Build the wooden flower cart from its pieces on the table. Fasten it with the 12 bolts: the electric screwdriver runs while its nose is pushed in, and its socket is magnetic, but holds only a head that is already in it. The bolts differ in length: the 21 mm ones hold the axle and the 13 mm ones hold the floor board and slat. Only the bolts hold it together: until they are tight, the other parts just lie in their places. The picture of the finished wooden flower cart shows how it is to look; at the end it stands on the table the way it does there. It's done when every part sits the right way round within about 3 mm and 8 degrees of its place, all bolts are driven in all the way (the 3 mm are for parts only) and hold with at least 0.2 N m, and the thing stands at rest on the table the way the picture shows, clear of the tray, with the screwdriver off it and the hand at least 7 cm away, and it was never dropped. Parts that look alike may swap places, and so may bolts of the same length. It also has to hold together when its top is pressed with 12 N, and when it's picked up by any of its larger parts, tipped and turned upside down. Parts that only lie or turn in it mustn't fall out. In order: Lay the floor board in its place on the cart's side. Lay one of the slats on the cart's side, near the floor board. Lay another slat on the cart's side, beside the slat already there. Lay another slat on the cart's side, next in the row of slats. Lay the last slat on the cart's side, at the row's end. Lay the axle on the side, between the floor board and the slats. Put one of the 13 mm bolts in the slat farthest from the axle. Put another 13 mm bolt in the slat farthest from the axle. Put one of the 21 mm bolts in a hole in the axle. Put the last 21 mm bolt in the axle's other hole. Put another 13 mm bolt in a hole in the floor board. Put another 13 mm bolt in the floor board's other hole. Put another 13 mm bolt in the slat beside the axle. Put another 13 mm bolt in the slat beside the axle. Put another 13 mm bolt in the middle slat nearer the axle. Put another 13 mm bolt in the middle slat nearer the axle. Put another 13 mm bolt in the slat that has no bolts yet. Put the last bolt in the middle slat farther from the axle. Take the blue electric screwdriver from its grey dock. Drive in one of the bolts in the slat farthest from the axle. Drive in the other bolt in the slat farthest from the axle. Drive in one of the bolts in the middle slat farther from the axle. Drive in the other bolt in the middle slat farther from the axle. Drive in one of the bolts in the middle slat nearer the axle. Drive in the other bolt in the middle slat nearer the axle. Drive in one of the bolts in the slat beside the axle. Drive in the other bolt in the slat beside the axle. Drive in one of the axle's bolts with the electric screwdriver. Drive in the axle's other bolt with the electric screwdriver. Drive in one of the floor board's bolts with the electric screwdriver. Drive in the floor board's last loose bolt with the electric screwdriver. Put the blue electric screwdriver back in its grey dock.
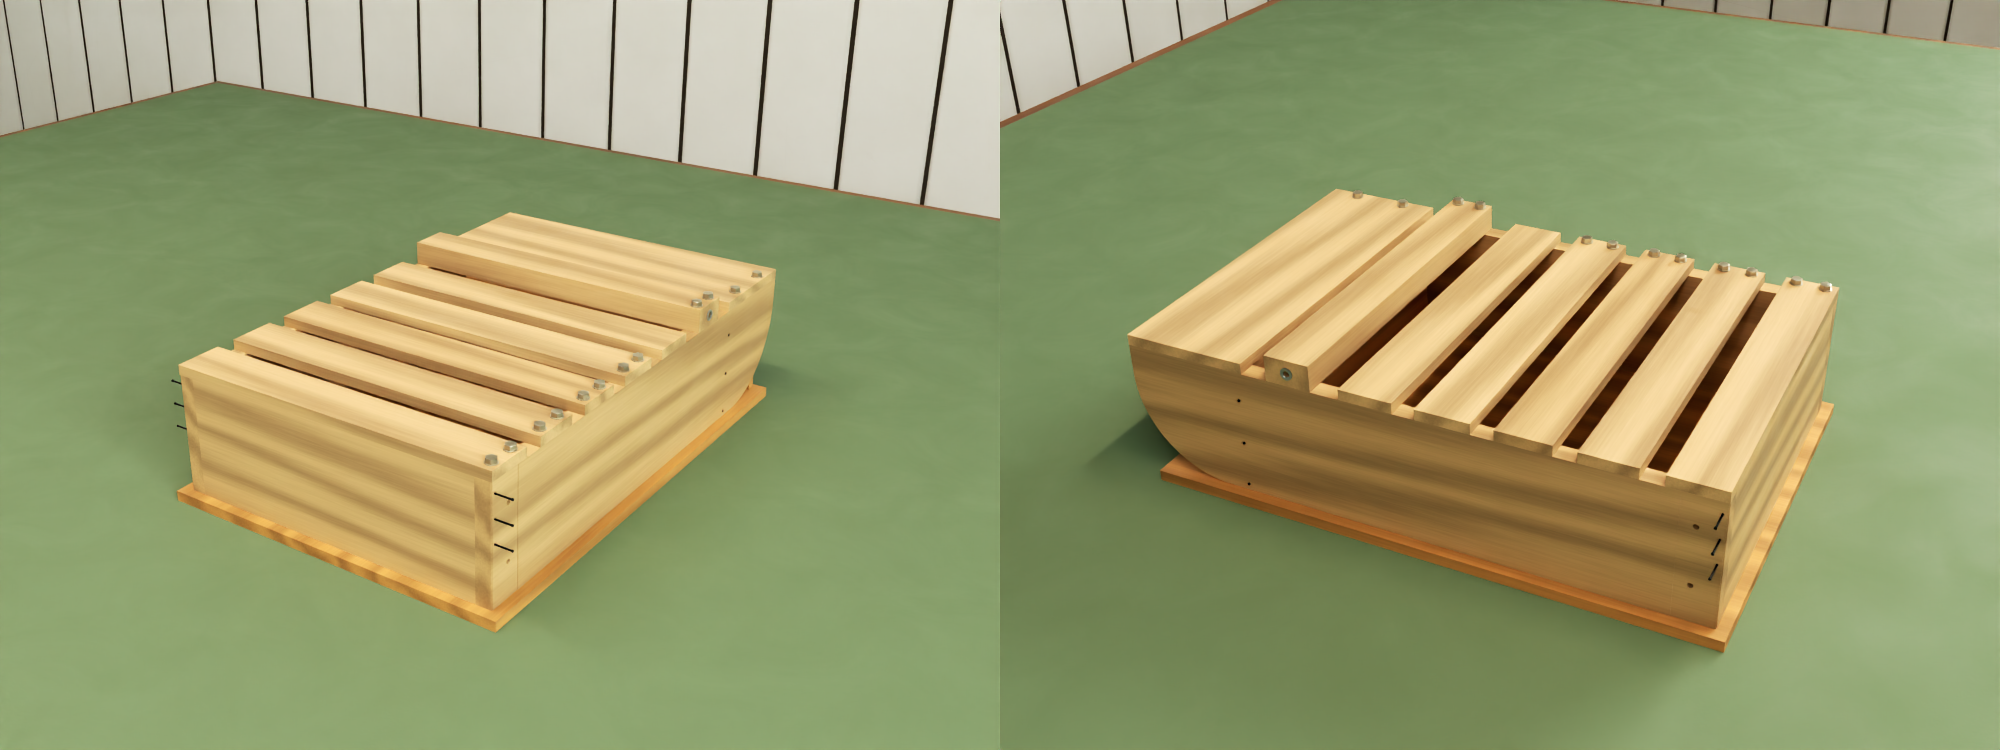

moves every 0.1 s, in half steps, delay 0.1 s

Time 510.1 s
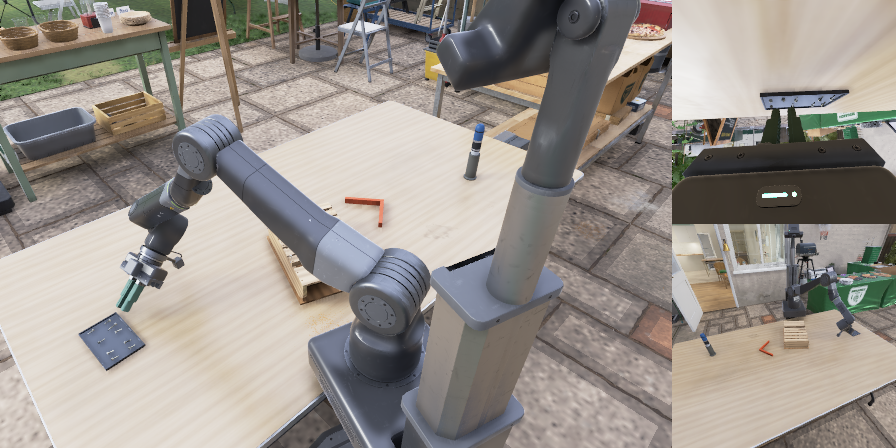C537 R366712442454562436581500442010e439601443

hold
hold
hold
hold
hold
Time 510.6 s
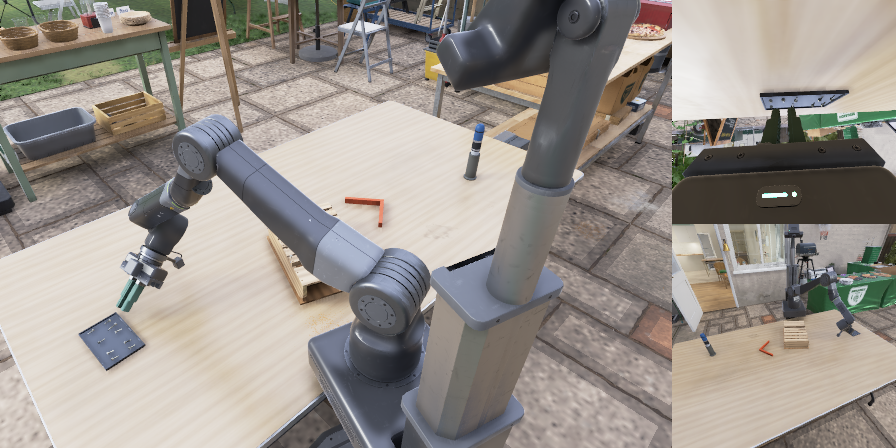C537 R366712442454562436581500442010e439601443

hold
hold
hold
hold
hold
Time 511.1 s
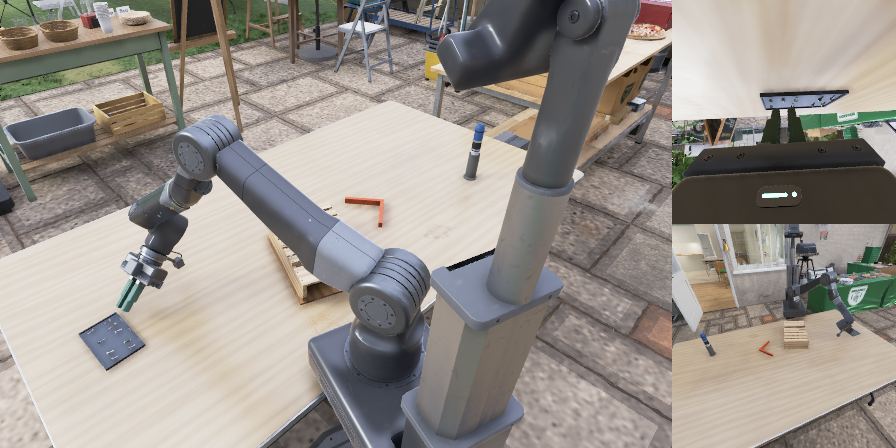C537 R366712442454562436581500442010e439601443

hold
hold
hold
hold
hold
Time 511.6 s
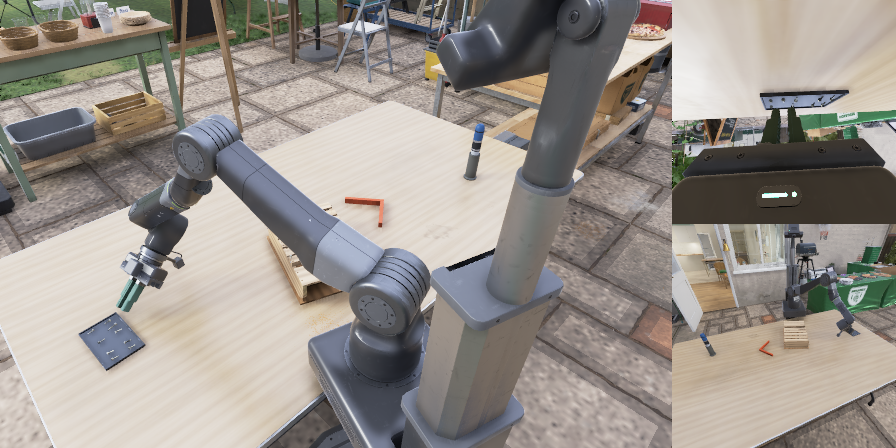C537 R366712442454562436581500442010e439601443

hold
hold
hold
hold
hold
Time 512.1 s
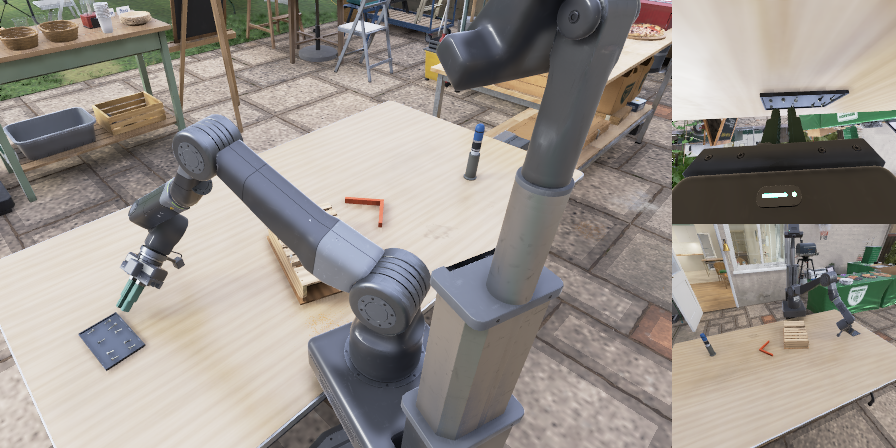C537 R366712442454562436581500442010e439601443

hold
hold
hold
hold
hold
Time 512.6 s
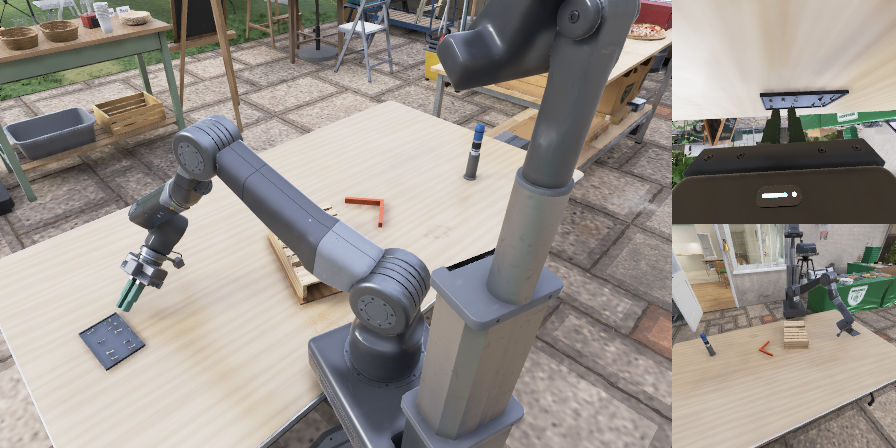C537 R366712442454562436581500442010e439601443

hold
hold
hold
hold
hold
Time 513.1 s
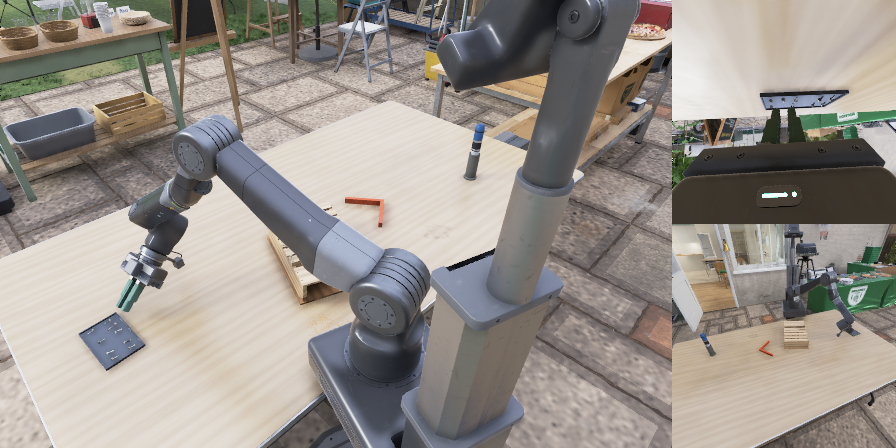C537 R366712442454562436581500442010e439601443

hold
hold
hold
hold
hold
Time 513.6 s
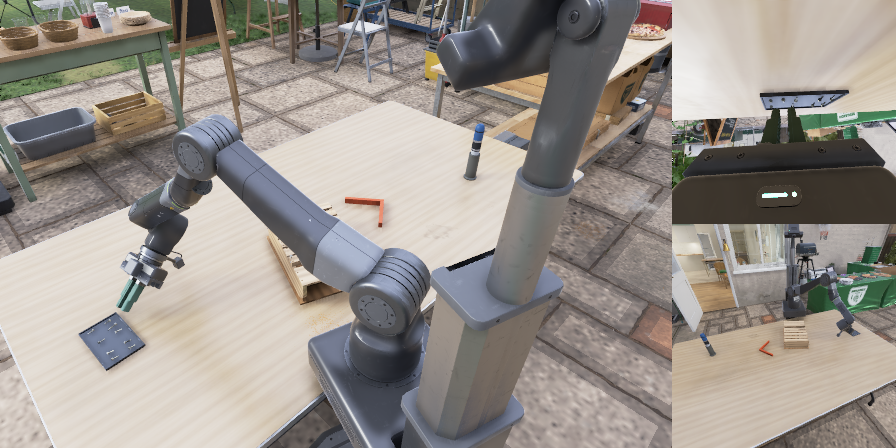C537 R366712442454562436581500442010e439601443

hold
hold
hold
hold
hold
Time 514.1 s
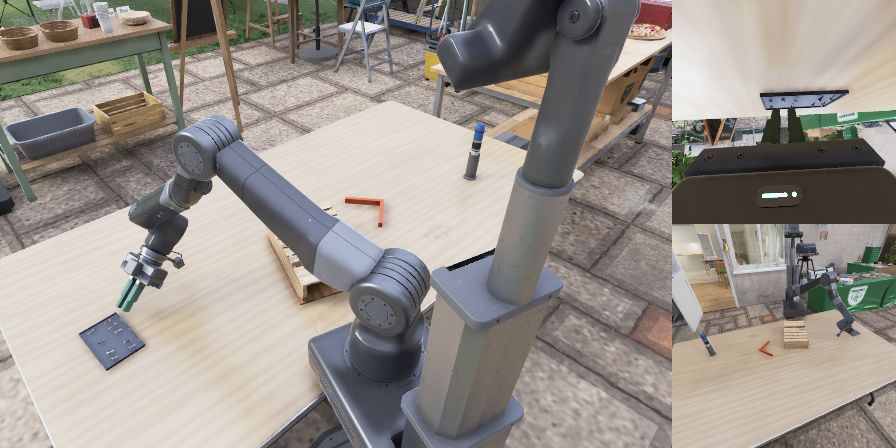C537 R366712442454562436581500442010e439601443

hold
hold
hold
hold
R500500497
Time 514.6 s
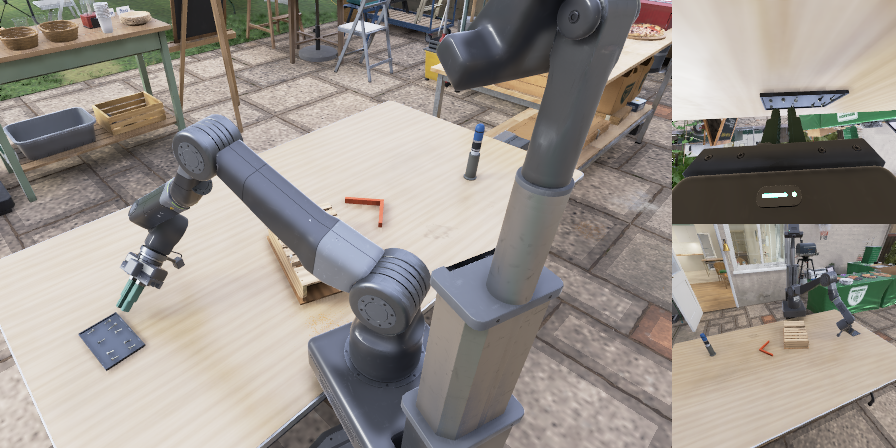C537 R366712442454562436581500442010e439601443

R494506489
R490514483500502500500
R486518478
R485518476
R486516478
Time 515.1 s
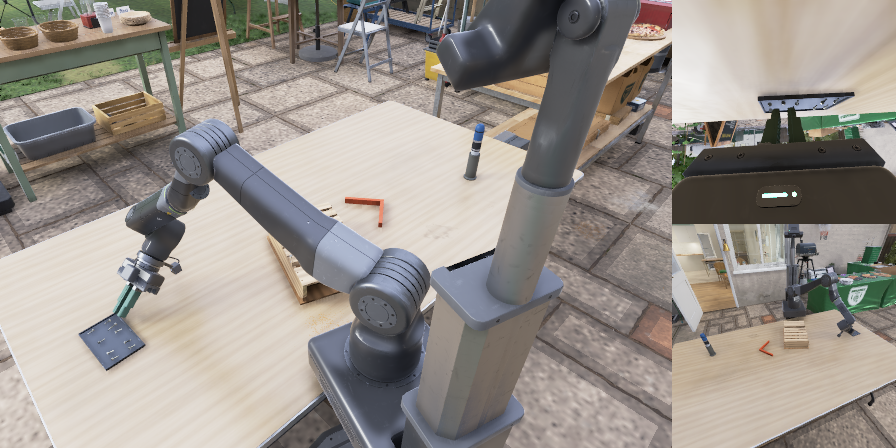C537 R364715438454562436581500441010e437603442

R491514482
R497510490
R501506494
hold
hold
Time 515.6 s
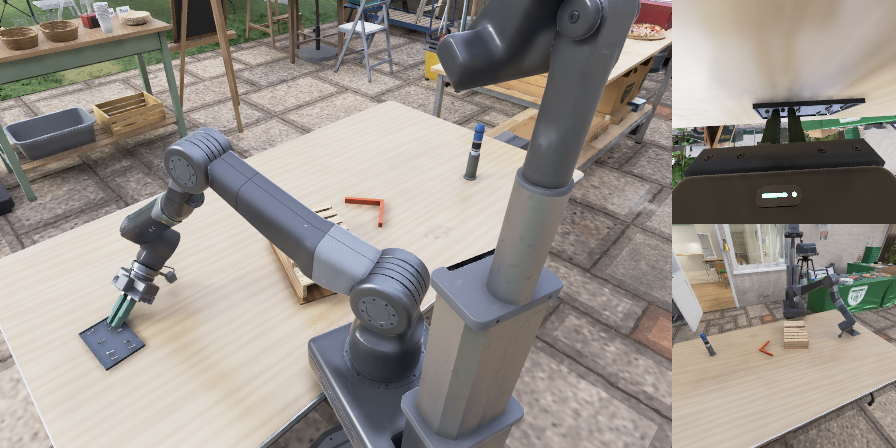C537 R362719435454562436581500441010e435606440

R503500500
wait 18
R503500500500500500490
hold
hold
hold
hold
hold
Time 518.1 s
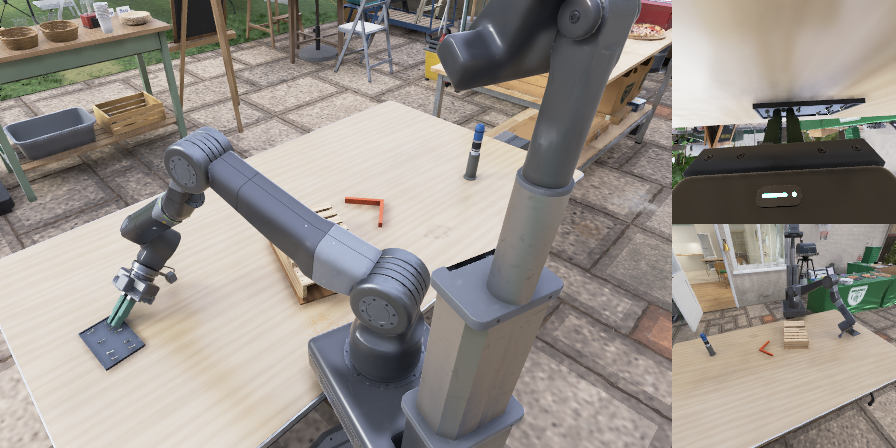C537 R362719435454561436581500441006e435606440

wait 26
R502496499
R503490500
R508480501502498499500
R514470502505498496500
R526460505510496493500
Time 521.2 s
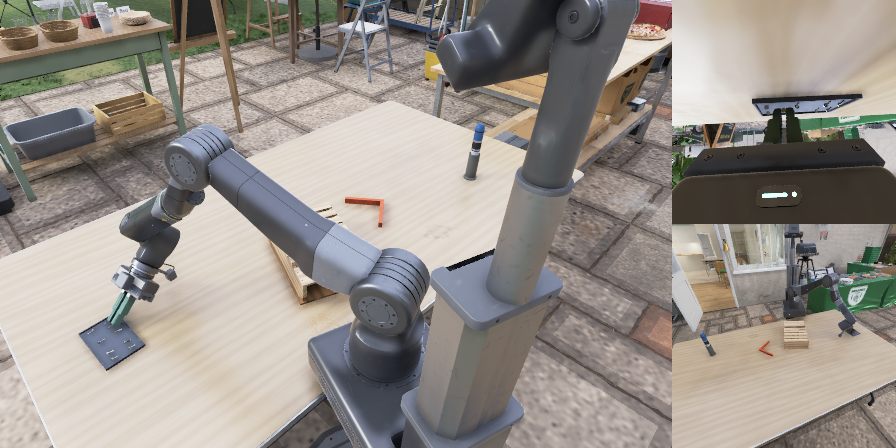C537 R362716435455562436581500442006e436605440

R540450507514494489500
R557444512520492487500
R569444515525490483500
R579446518528488481500
R586452520530488480500
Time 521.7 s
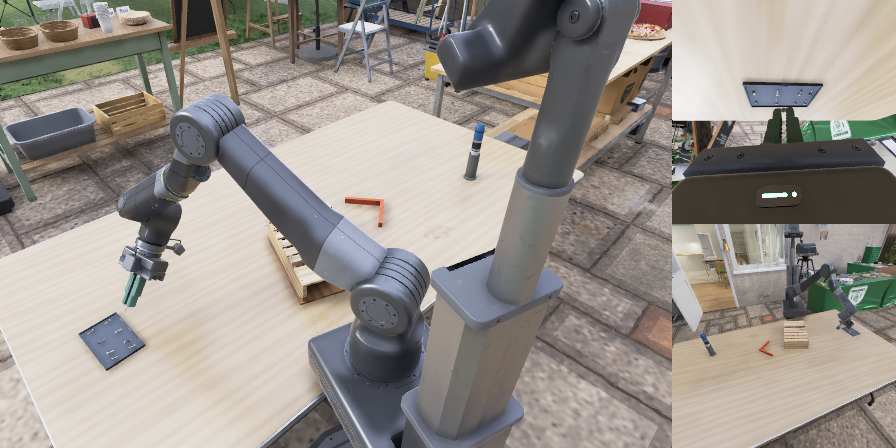C537 R378702439468579448585500448006e446584433

R590460522530488480500
R594468522531488481500
R595472523531488481500
R597472525532488483500
R597474529532490483500
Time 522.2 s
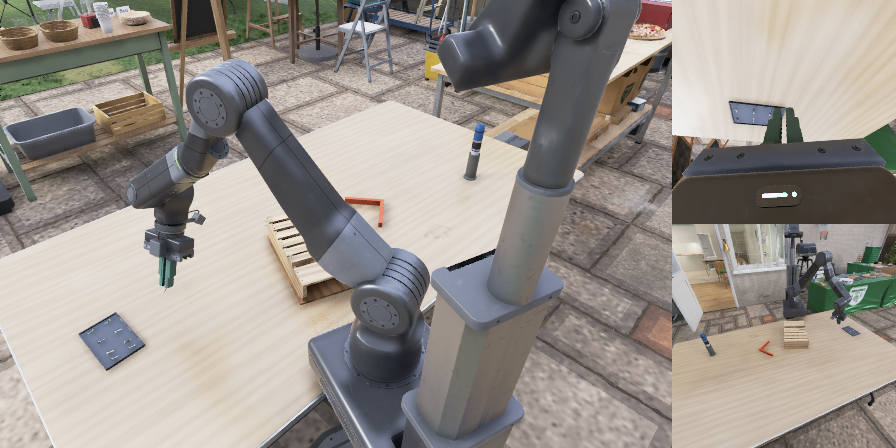C537 R402693446486594470590500457006e459567425

R597474529532490483500
R597476529534488485500
R599480531534488485500
R600482532532488486500
R599484531533488487500
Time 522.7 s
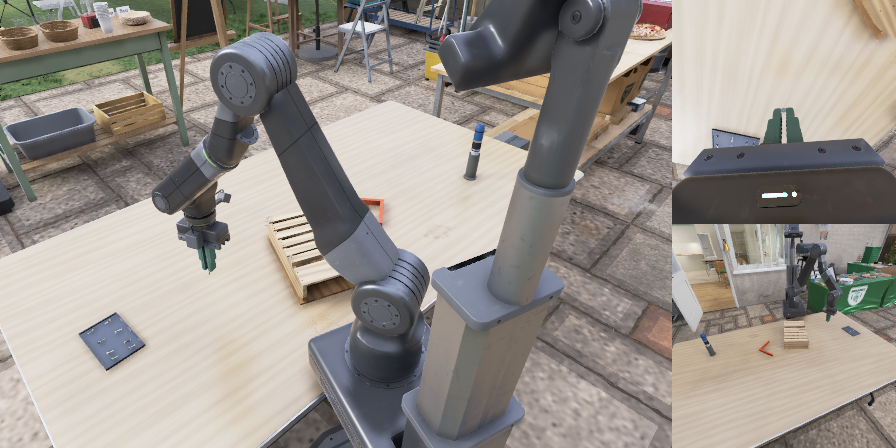C537 R427687454500600498594499466006e472556418

R597486529535488486500
R596488530536488488500
R598492534534488489500
R600494532534490489500
R593502530533490490500
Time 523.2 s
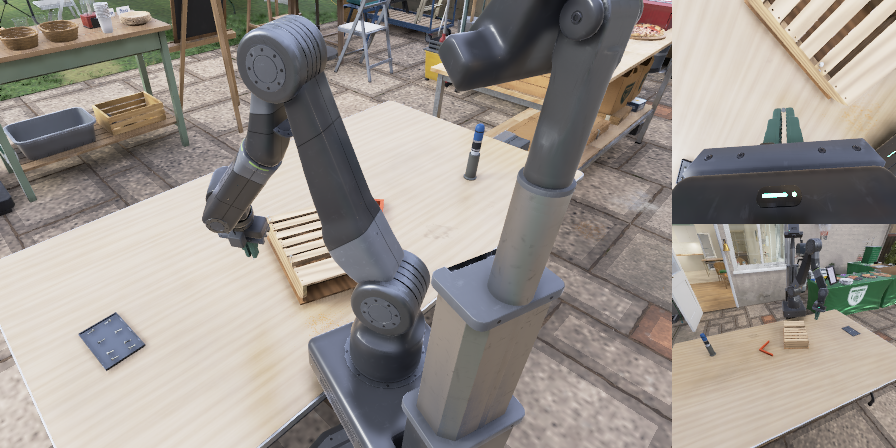C537 R450685463508596526597499475006e480551415

R579510525530490493500
R567516522525492493500
R553520517522492496500
R541524511518492497500
R524524505
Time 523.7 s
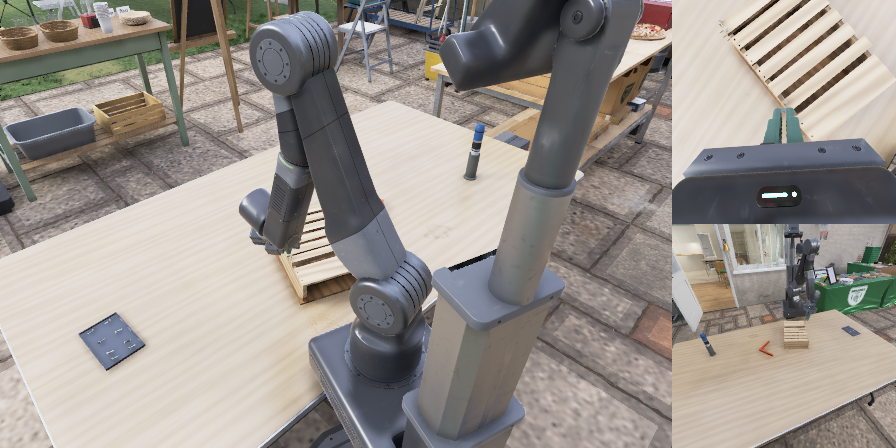C537 R469688469511586549598498482006e484551422

R512520503503498500500
R506514501
R503510500
hold
R500500500
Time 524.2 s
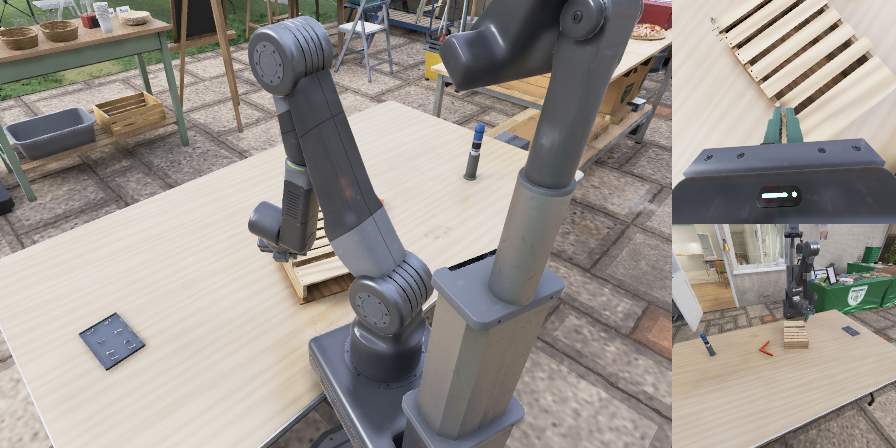C537 R471693469510585552599498484006e482555429

hold
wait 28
R502502499
R502504499
R501506502
R501506502
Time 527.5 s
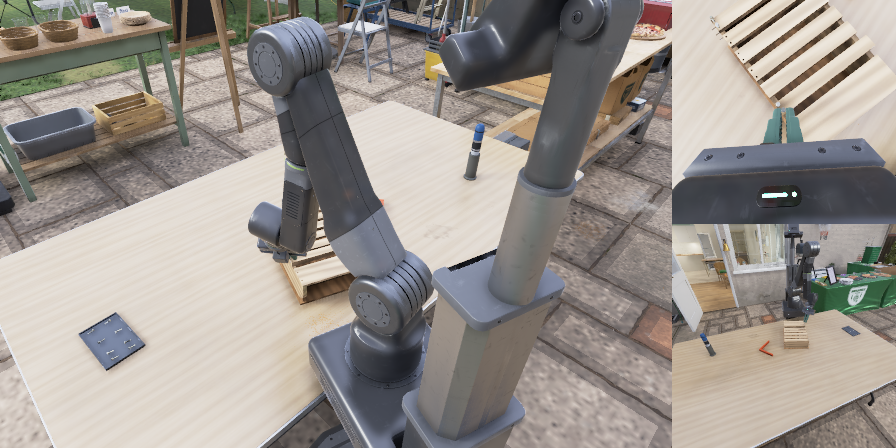C537 R471694469510585552599498484006e481555431

R500506500
R500506500
R502504499
R500502497
hold
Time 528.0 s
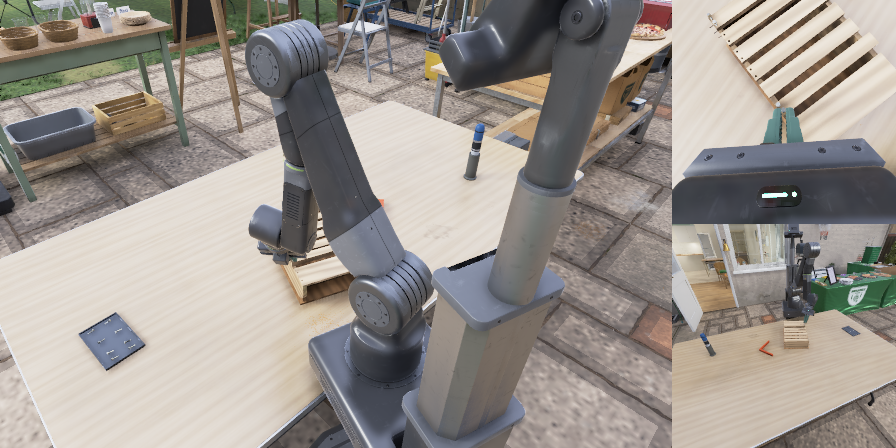C537 R471695470510585552599498483006e480557432

R502500499
hold
R503500500
R501500502
hold
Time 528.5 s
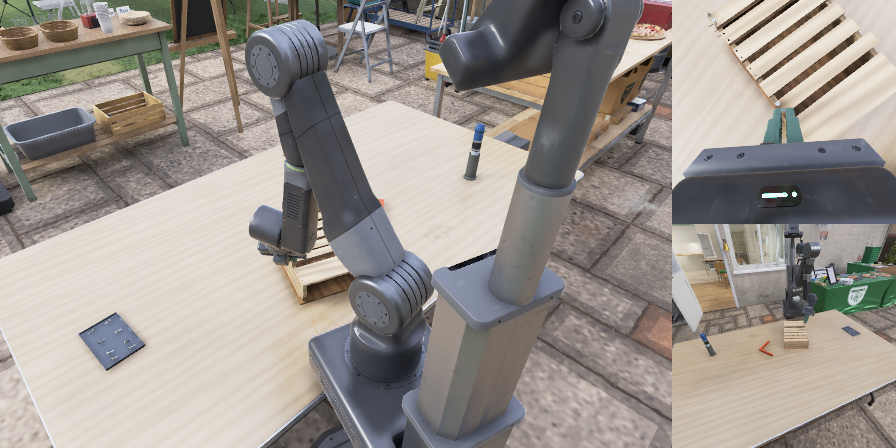C537 R471695470510585552599498484006e480557432

R498498501
R498500501
R499500498
hold
hold
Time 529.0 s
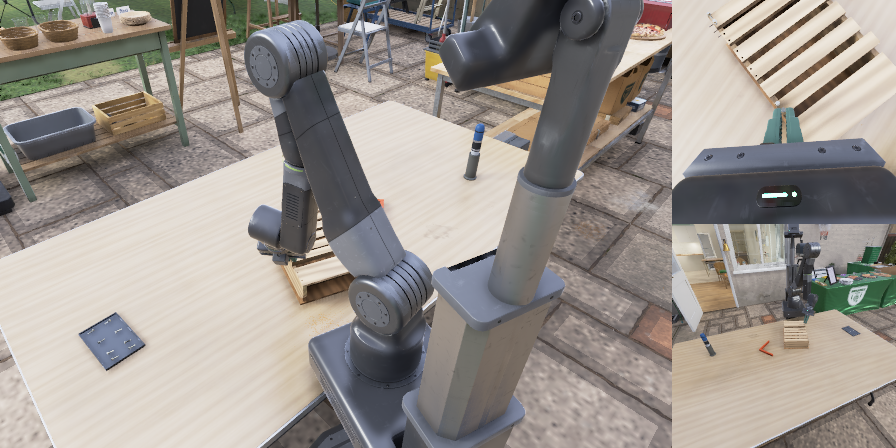C537 R471695470511585552599498483006e479557432

R502500499
R500504500
R500508500
R500510500
hold
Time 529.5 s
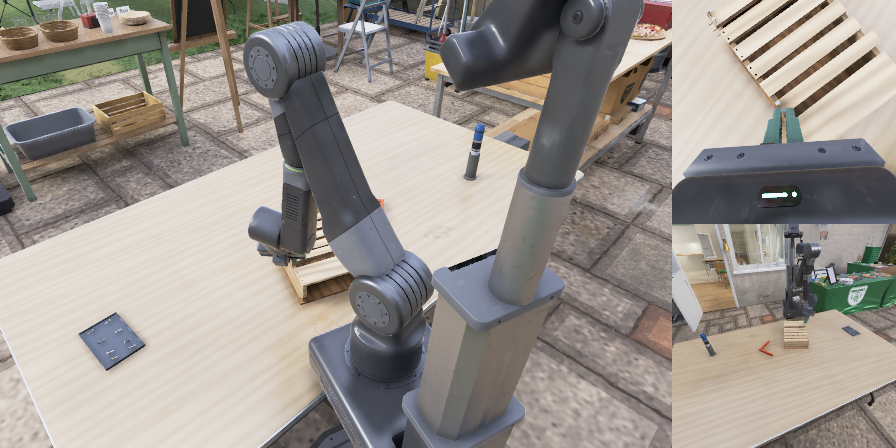C537 R471697470511585552599498483006e478558434

hold
hold
hold
hold
hold
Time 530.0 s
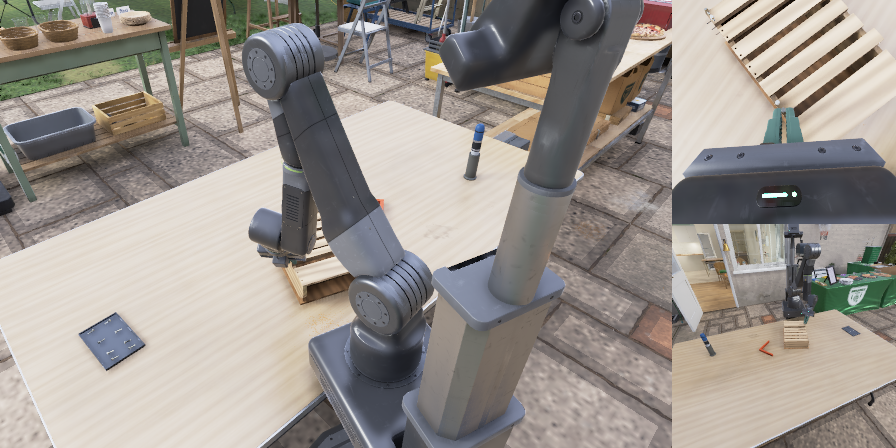C537 R470697470511585552599498483006e478558434

hold
hold
hold
hold
hold
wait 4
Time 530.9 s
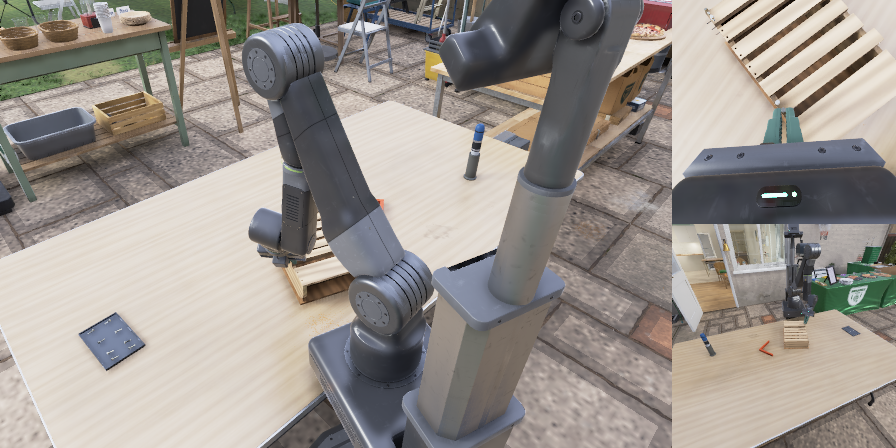C537 R470697470511585552599498483006e478558434

hold
hold
hold
hold
hold
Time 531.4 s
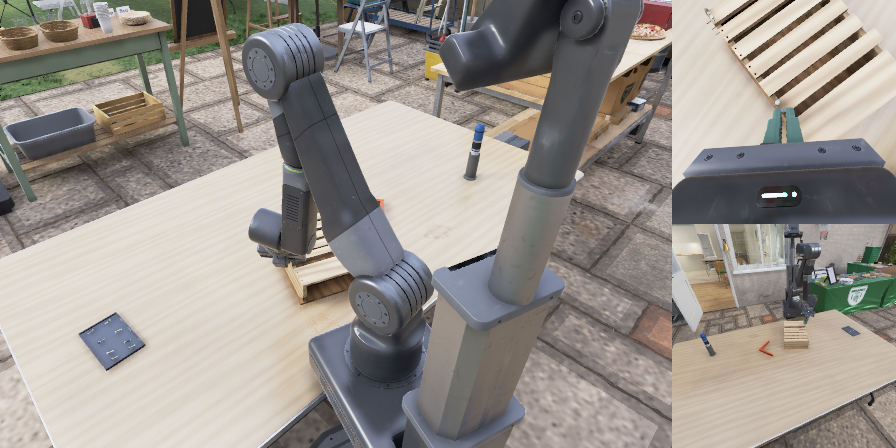C537 R470697470511585552599498483006e478558434

hold
hold
hold
hold
hold
hold
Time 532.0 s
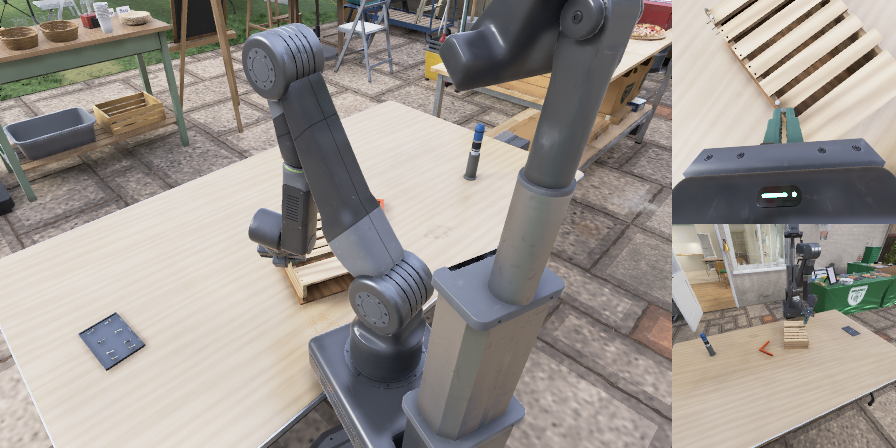C537 R470697470511585552599498483006e478558434

hold
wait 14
R500500500501500502514
R500500500501500502504
hold
hold
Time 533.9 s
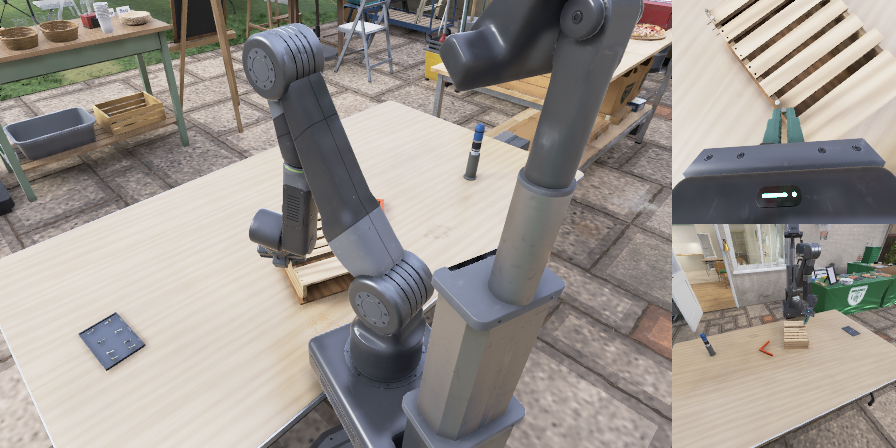C537 R470697470510585552599498483020e478558434

hold
hold
R502496499
R500490497
R495484496497498500500
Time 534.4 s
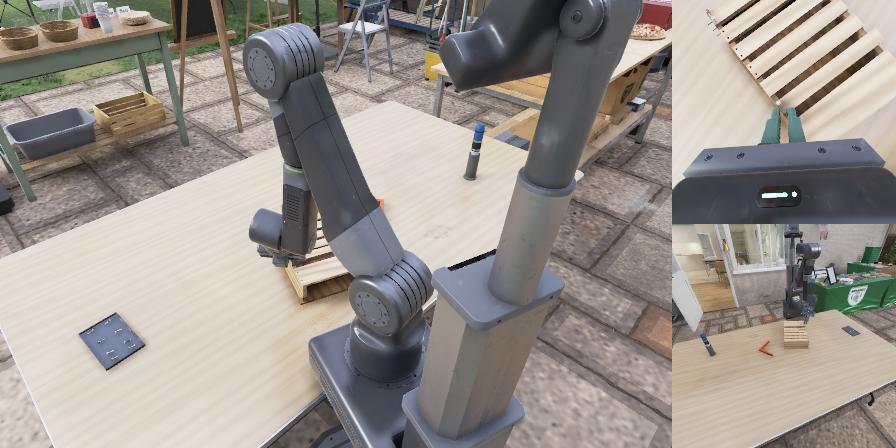C537 R470697470510585552599498483010e478558434

R486478495494490502500
R474474489491482502500
R459472479486472501500
R445472471480466500500
R443478468480466500500
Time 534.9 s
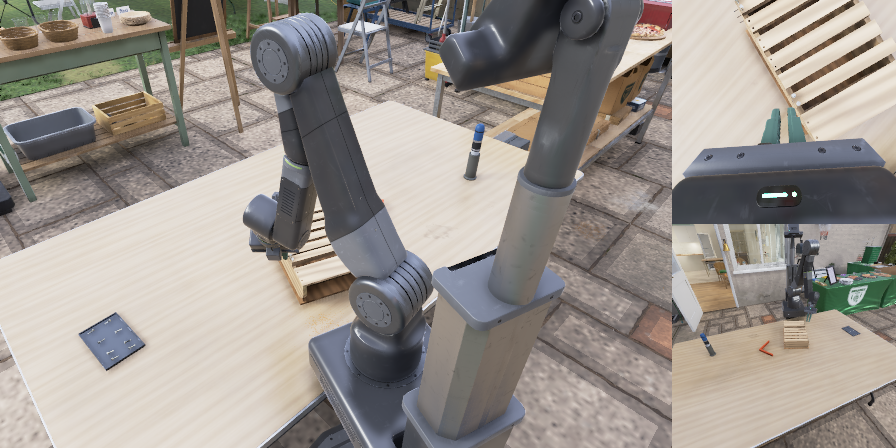C537 R463691467502589545600498500010e483553426

R446486468482466499500
R447490470482464496500
R446492468482464496500
R447496467481464494500
R445498464480462493500
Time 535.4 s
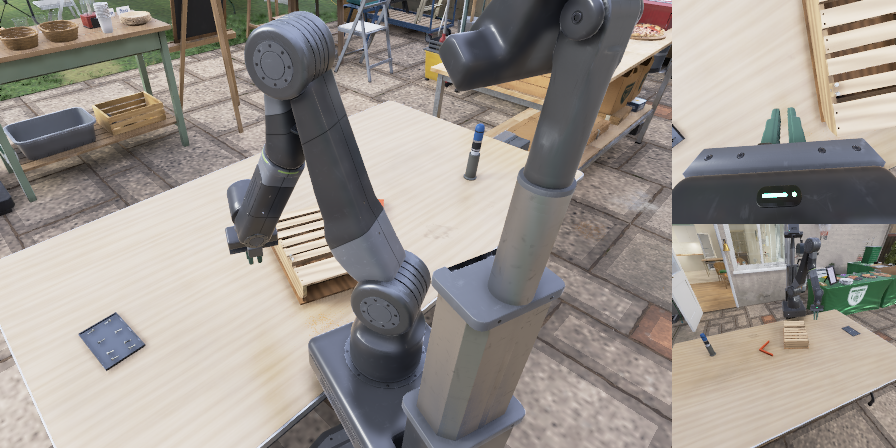C537 R447687457492596526594499535010e483550413

R436500458476454488500
R427500453474448485500
R421500452474446482500
R422504454476444481500
R423510455479444478500
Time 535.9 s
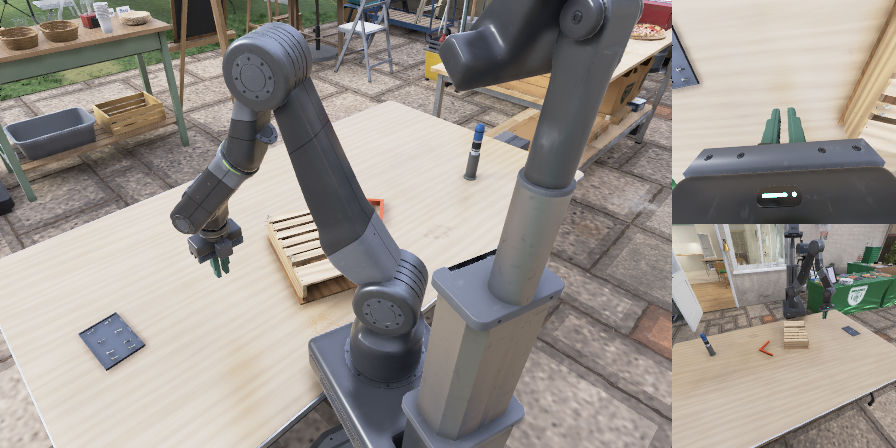C537 R429687446497600504571499570010e475553412

R425514454480446477500
R428518454483446475500
R429520459487446472500
R428518461489446473500
R426518466491446472500
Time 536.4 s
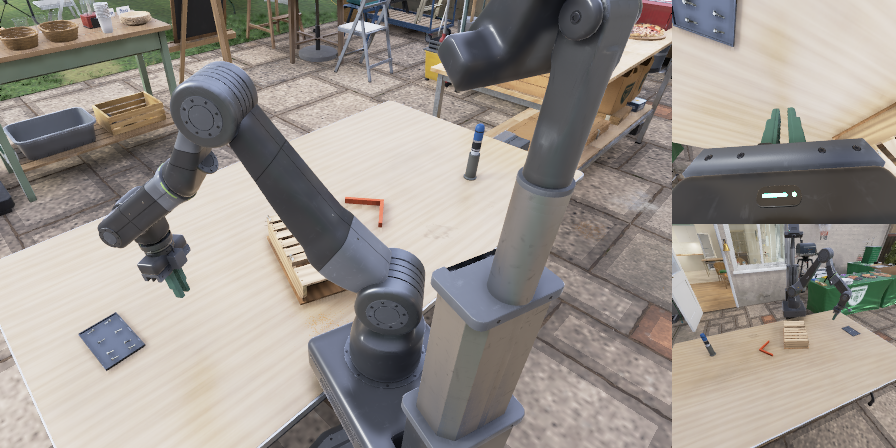C537 R408692434522597494528500596010e455566410

R427520467495446471500
R429524469498446471500
R427524467501446472500
R426526468505446471500
R427528470509446473500
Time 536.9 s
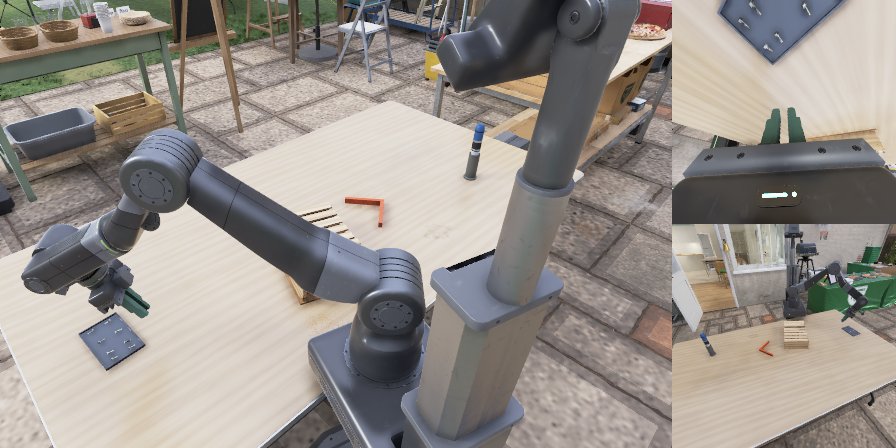C537 R388698425548587510477501597010e434589401

R431532475511446474500
R437536480510452477500
R447538483511460482500
R462534486510468487500
R476528491508476491500
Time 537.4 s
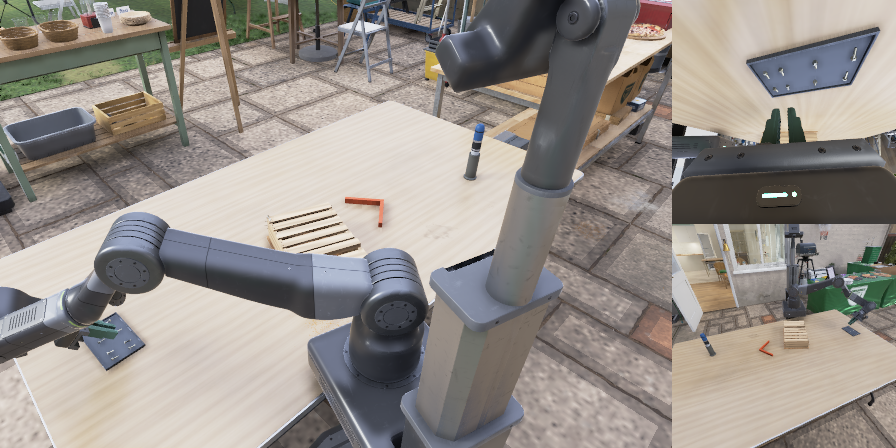C537 R370708418554572542437502577010e419622386

R489520496
R499512498
R500504500
hold
hold
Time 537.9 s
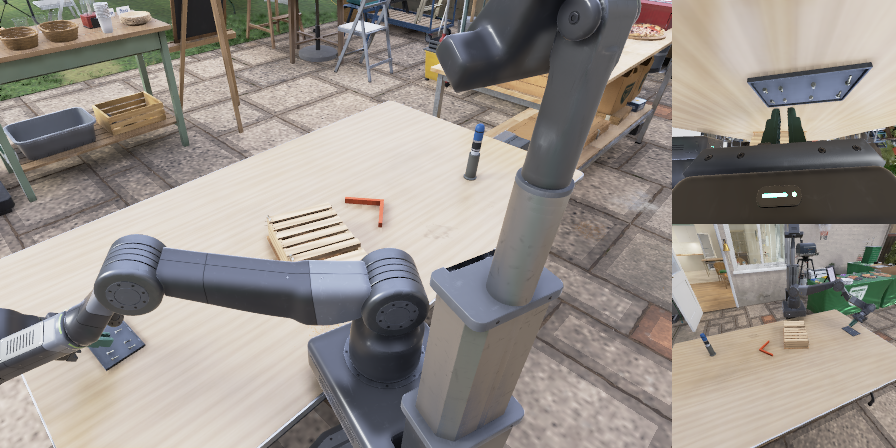C537 R368711418553571547433502574010e418627384

hold
hold
hold
R503498500
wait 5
R503498500500498500500
hold
hold
hold
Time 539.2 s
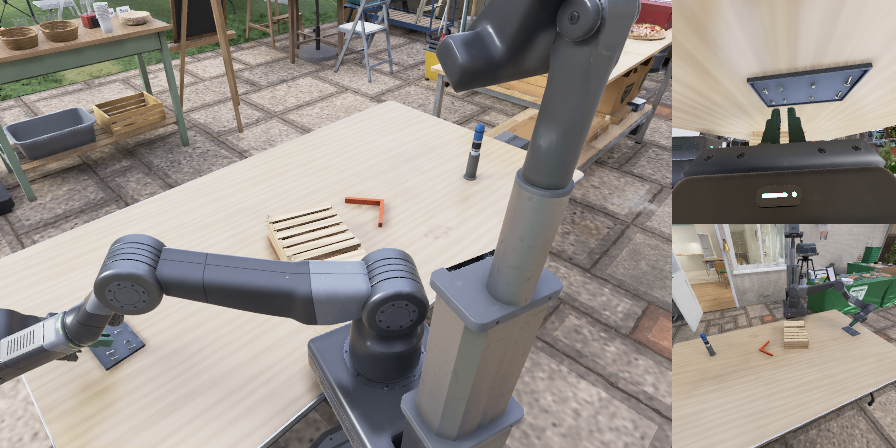C537 R369711418553571547432502574010e419626384

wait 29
R504502502501502502500
R510510510502506503500
R518518517
R520522520501504502500
R519522518
R519518516500500500500
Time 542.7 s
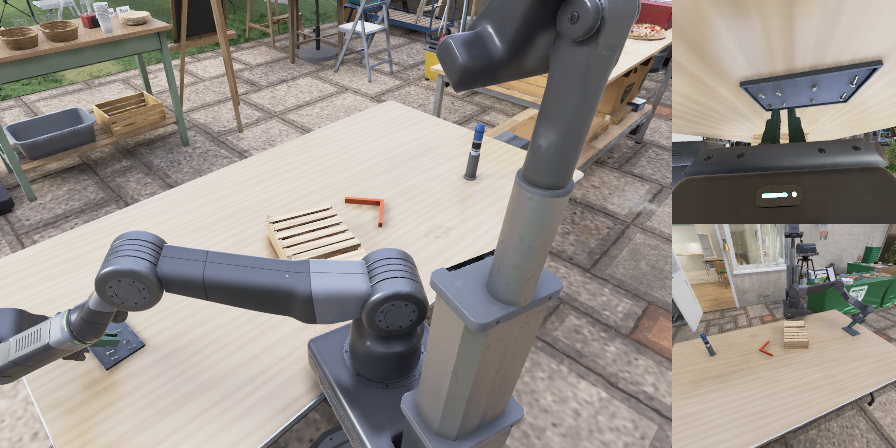C537 R372716421554571546435500576010e418626386

R517514512
R512510506
R507506502
hold
R503500500
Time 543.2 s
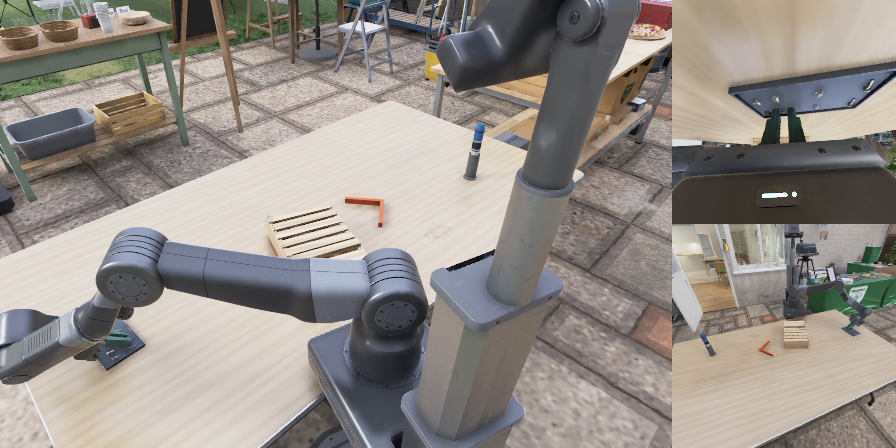C537 R374719423553571546435500576010e418626387

hold
hold
hold
hold
hold
hold
hold
hold
hold
hold
hold
hold
hold
hold
hold
hold
hold
R503500500500500500490
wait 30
R503498500
R503494500
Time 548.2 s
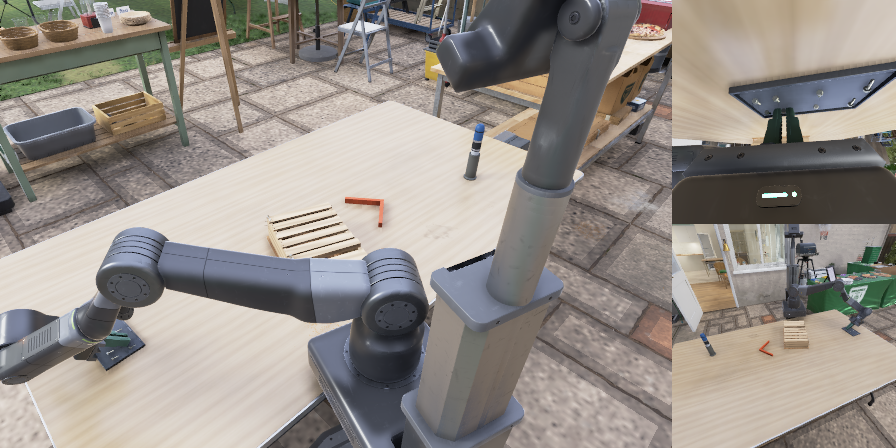C537 R374719423554571546435500576006e418626387

R506486501
R511474502498498504500
R519464506495494506500
R531454511490492510500
R546448515487488512500
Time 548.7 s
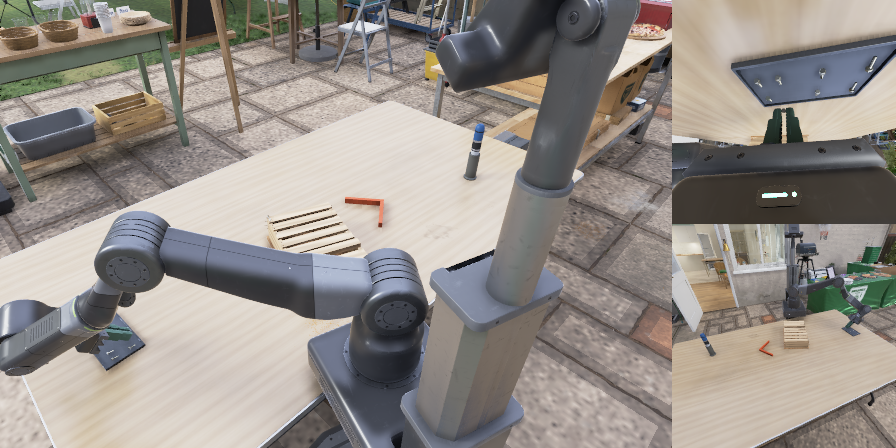C537 R377713424550573546433500574006e420618388

R560446520483484518500
R572450523480482520500
R578454524477482520500
R579458525474480519500
R581462524473480518500
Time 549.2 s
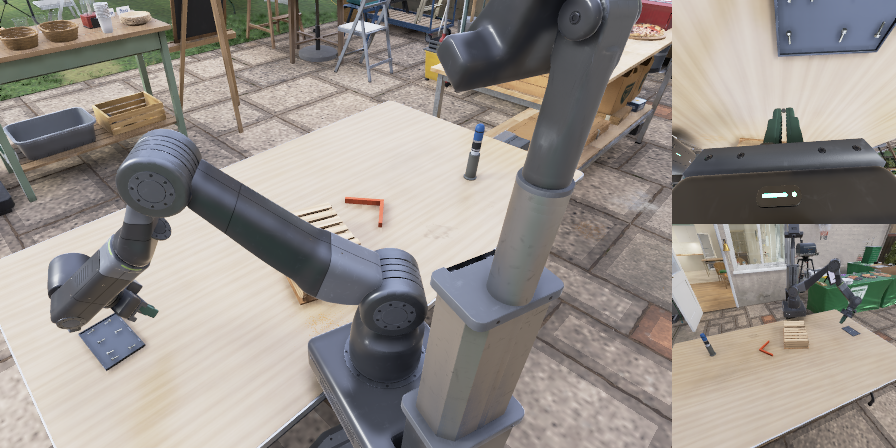C537 R396699431528589536421500561006e440579395

R582468526475482517500
R582472526475480517500
R581474524474480515500
R582474523472480513500
R584476522472482513500
